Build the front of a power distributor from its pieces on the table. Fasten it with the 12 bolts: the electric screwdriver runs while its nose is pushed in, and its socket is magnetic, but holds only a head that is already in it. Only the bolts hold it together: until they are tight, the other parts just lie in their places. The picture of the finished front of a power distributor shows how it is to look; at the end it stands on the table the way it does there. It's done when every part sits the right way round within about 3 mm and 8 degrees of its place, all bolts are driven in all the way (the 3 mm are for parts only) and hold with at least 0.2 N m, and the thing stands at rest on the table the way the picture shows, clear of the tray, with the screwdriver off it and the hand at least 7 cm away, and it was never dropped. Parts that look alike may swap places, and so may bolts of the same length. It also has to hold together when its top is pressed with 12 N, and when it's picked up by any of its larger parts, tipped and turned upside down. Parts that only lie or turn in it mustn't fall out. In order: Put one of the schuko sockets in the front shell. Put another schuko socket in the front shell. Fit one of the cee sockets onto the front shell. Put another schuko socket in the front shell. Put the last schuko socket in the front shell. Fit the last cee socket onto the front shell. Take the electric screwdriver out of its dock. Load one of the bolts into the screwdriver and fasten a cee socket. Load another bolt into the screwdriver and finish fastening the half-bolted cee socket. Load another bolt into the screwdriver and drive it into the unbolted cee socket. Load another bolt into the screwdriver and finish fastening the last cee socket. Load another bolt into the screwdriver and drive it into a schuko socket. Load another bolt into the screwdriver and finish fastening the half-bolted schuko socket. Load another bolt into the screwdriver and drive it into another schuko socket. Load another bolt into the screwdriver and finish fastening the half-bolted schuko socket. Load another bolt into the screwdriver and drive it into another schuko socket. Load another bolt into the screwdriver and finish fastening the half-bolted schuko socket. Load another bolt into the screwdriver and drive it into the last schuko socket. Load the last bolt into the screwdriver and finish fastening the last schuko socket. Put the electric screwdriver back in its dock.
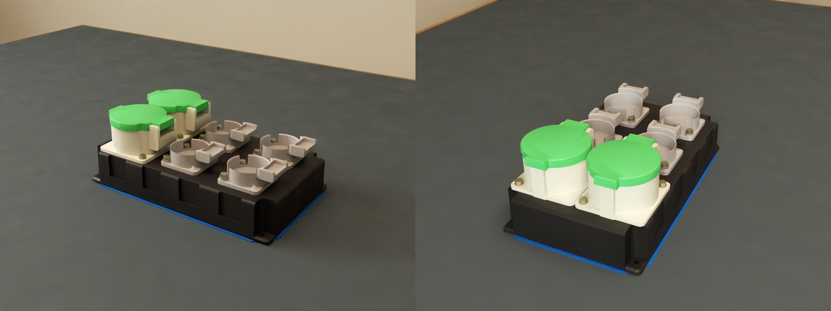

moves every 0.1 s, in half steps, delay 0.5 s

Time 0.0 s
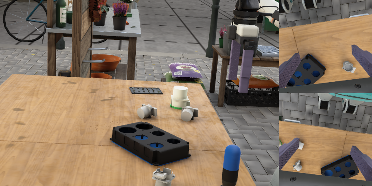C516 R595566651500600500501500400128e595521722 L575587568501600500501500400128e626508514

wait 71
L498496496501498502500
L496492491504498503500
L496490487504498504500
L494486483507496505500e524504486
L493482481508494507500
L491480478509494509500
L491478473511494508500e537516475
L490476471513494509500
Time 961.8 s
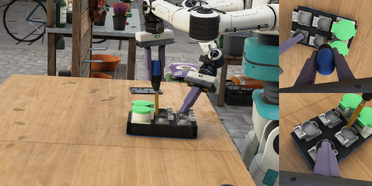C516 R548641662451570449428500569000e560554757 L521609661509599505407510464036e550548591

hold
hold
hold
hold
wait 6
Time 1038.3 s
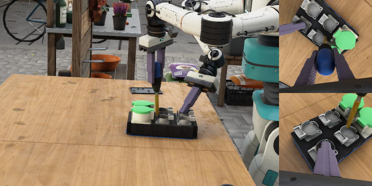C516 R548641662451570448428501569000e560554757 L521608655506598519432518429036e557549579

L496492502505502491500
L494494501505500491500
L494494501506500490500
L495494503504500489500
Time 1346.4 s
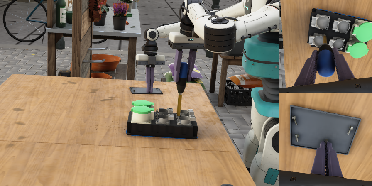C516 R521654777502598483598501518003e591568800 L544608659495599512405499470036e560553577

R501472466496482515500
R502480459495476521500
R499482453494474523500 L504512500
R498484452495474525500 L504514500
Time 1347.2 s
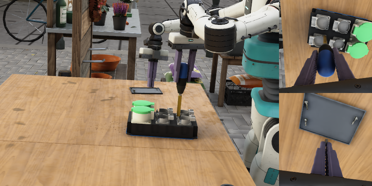C516 R522646770493598481594513531003e597566805 L544608659496599512405500470036e560553577

R501490453502476526500
R499490453502476526500
R500492451502476526500
R500494451504476527500
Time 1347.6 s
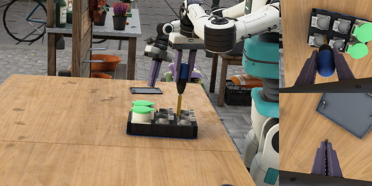C516 R522642760479595476582530548003e602566808 L544609659496599512405499469036e560553577

R501494453507476528500
R501494453507478528500
R500494451507478528500
R500494451507478528500
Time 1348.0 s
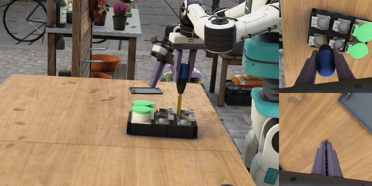C516 R522640749466590472564544563003e606567810 L544609659495599512405499470036e560553577

R500496451508480530500
R503498452510480529500
R503498452512482528500
R501498453512482530500
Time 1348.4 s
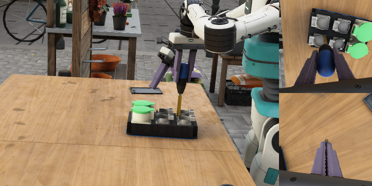C516 R522638739453583469542552575003e608569809 L544609659495599512405499470036e560553577

R503498452512482530500
R503500452512484530500
R501500453514484529500
R502500454515486530500
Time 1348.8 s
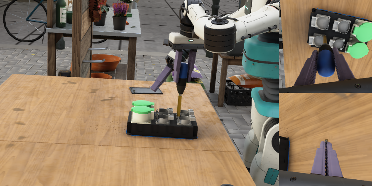C516 R523637728442573465518553583003e610574807 L544609659495599512405499470036e560553577

R502502454517486530500
R502504454517488530500
R503504452517488530500
R503504452517488530500
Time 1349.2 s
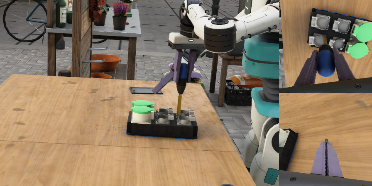C516 R523637718431563464495546589003e611581803 L544609659495599512405499470036e560553577

R504506454519490529500
R502506454519492529500
R496506455516492528500
R487506460513494522500
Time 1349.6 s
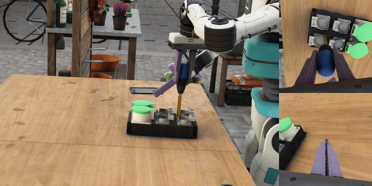C516 R524637707422551463477532592003e613590796 L544609659495599512405499470036e560553577

R479504466510496515500
R475502477505498506500
R478502486
R486502494
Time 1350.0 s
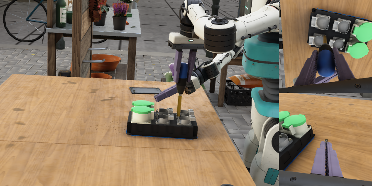C516 R525639697415538463465512593003e616598787 L544609659495599512405499470036e560553577

R494500496500500500500
R498500501
hold
hold
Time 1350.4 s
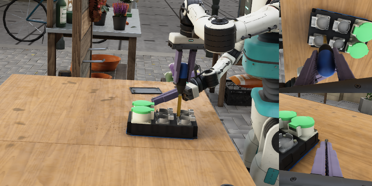C516 R521639690412530463461501592003e614603780 L544609659495599512405499470036e560553577

hold
hold
L504510498
L502506499
L502498499499500498500
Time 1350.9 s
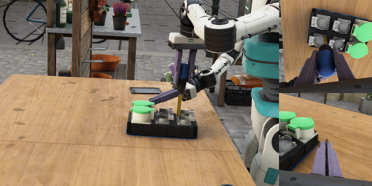C516 R519639689413531462461500592003e613603779 L544609659495599512405499470036e560553577

L502492499500500500500
L502486499
L500478500
L501474502
R500500500 L500482500
L500492500
hold
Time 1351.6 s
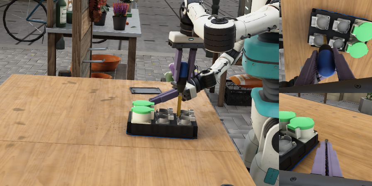C516 R519640689413531462461500592003e613603779 L545608659495599512405499470036e560553577

hold
hold
hold
hold
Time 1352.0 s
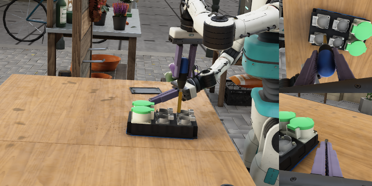C516 R519640689413531463461500592003e613603779 L545604659496599512405500470036e559551577

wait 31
L500490500
L500480500
L495468507
L487458518
L475458535
L461464548
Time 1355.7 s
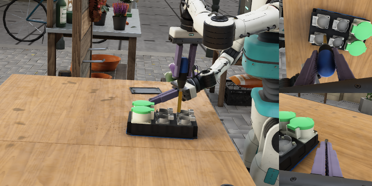C516 R519640689413531462461500592003e613603779 L545603659496599512405500470036e559551578

L451474560
L446482567
L443492570
L442500569
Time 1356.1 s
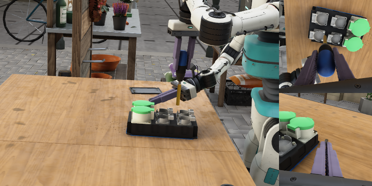C516 R519640689413531463461500592003e613603779 L543596661496599512405500470036e557548580

L445508565500498500500
L450512561
L460516549501500502500
L472518534
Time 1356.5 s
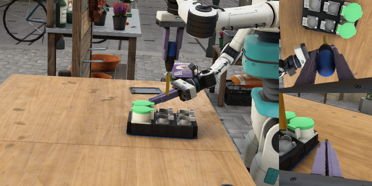C516 R519640689412531463461500592003e613603779 L532591675497599512405500470036e549546594

L484516517
L494512505
L498506501
hold
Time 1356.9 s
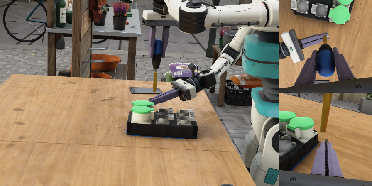C516 R519640689413531463461500592003e613603779 L521594689497599511405501469036e544545609

hold
hold
hold
hold
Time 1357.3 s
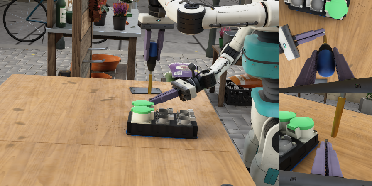C516 R519640689413531462461500592003e613603779 L517597692496599512405500469036e543546614

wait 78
L502500495500496500500
L505504484500482500500
L508508480500472500500
L506510486500468500500
L502508495499468498500e501500497
L500506500499466498500
L499504503
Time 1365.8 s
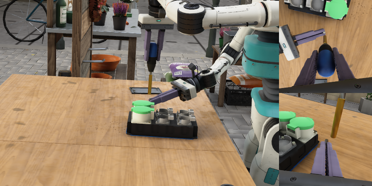C516 R519640689413531462461500592003e613603779 L517597692496599512405500468036e543547614

L501502502500520500500
L500500500500556500500
L499500498500568500500
R500496500 L499500498500570500500
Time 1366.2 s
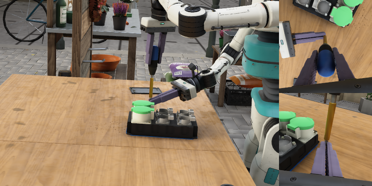C516 R519640689413531463461500592003e613603779 L519600688494599510415500447036e544548611

R500496500 L502500499500570500500
L503500501500568500500
L503500501500568500500e496492506
Re494496501 L503500501501570502500
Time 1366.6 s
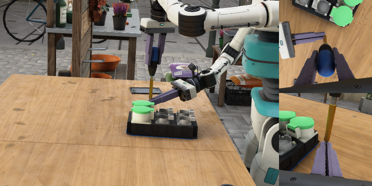C516 R519640689413531463461500592003e613603779 L518601689495599511410500457036e544548611

L501500502500570500500
L500500500500548500500
L502502499500494500500
L501498497500448500500
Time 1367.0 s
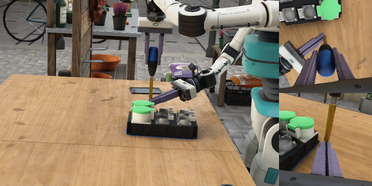C516 R519640689413531463461500592003e613603779 L518600689502599512400501508036e544548611

L502498499500432500500
L500498500500430500500
L499498503499430498500
L498498501501432497500
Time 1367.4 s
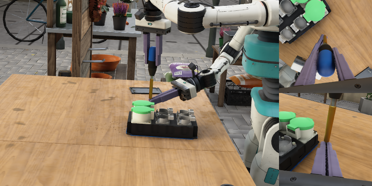C516 R519639689412531463461500592002e612602779 L519601690506599510414500552036e543546614

L499500498502432499500
L499498498502430499500
L501498497500430500500
L502498499499432498500e499496507
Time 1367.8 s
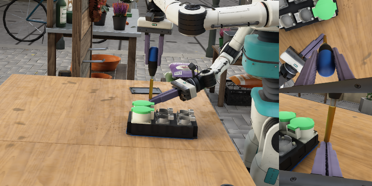C516 R519639689413531462461500592002e612602779 L519601689501599512400499510036e544547611

L501498502499432498500
L501498502499452498500
L501500502499506498500
L500500500500550500500
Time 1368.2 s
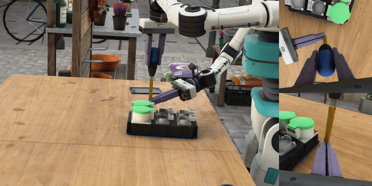C516 R519640689413531462461500592002e612602779 L518601689495599511409500459036e544549610

L502502499500564500500
L502502499500556500500
L500500500500530500500
L500500500
